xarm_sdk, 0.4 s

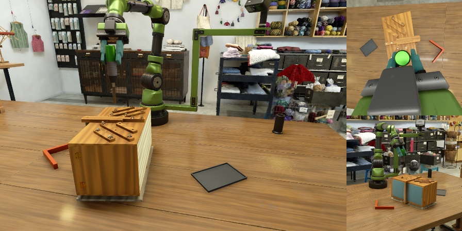R 381 -14 349, 55 12 -82, 20 -98 -1, 35. Camera 1021 324 400, -93 -19 -33, -21 98 1
arm.set_servo_cartesian([381.2, -14.0, 348.5, -179.3, -34.5, 11.1])
arm.set_gripper_position(321)

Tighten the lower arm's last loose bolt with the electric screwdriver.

arm.set_servo_cartesian([383.2, -14.1, 334.6, -179.3, -34.5, 11.1])
arm.set_gripper_position(230)
